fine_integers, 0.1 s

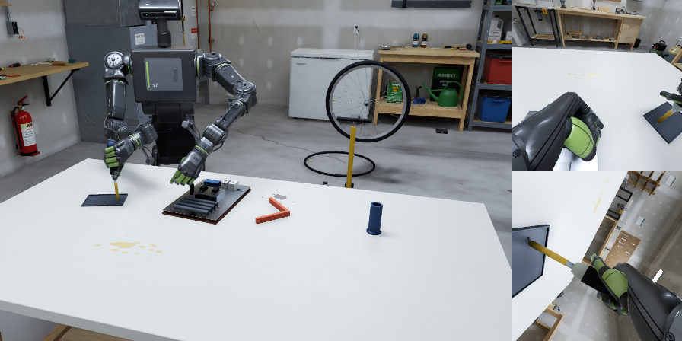R 607 -171 912, 22 -94 -26, 97 25 -6, 0, tips 65 96 78, 21 30 70, 5 29 60, -11 28 55, -27 37 70. L 638 96 857, -17 -62 -77, -98 15 10, 0, tips 21 -44 80, 17 -47 124, 6 -44 74, -10 -40 66, -22 -38 60. Base. Camera 2140 338 1476, -93 3 -36, 4 100 0
60669,-17076,91208,11617,15613,-9606,0,6485,9645,7790,2084,3007,7021,541,2892,6032,-1095,2815,5520,-2723,3700,6958,63806,9645,85719,16732,-18775,4909,0,2146,-4409,8043,1735,-4698,12406,611,-4353,7430,-1028,-4009,6559,-2219,-3849,5956,0,0,0

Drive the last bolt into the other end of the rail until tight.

60504,-16969,91335,11813,15517,-9750,50,6407,9576,7956,2093,2959,6746,545,3068,5890,-1085,2885,5333,-2730,3754,6706,63804,9642,85728,16745,-18786,4888,0,2151,-4410,8032,1688,-4688,12398,616,-4344,7495,-1029,-4005,6548,-2218,-3844,5955,3,1,-3
